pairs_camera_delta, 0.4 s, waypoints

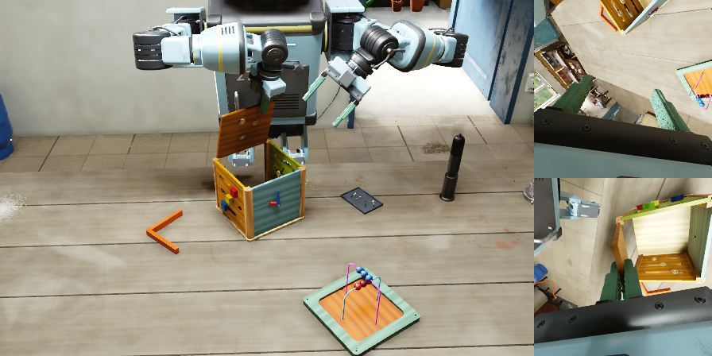R -14 -200 1551, -15 65 75, 52 70 -50, 7. L 137 -171 1361, -64 74 20, 74 67 -7, 87. Base. Camera 1049, -2 -82 -57

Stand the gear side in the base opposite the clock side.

R: position x=-4 y=-6 z=+6 rotation rx=-3.0 ry=+1.4 rz=-1.7 grip=-7 | L: position x=+0 y=+0 z=+0 | base forward=+0 left=+0 turn_left=+0.0
